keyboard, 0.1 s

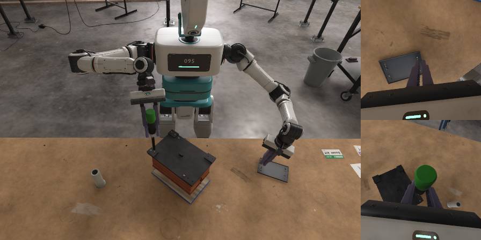R -95 664 560, 13 76 -64, -98 0 -19, 30. L 435 952 625, -17 98 5, -88 -18 43, 7. Base. Camera 1767, 1 72 69, 100 -2 0

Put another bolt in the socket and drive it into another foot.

R> x29 L> d2 f4
